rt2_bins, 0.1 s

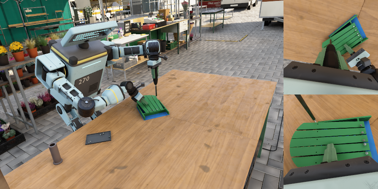R 479 164 807, 31 54 -78, 87 -49 1, 0. L 500 276 979, 0 -1 -100, 0 -100 1, 33. Base. Camera 1285 -902 1484, -56 72 -41, 81 58 -9

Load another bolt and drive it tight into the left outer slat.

0 128 128 128 128 128 128 255 128 128 128 128 128 128 255 128 128 128
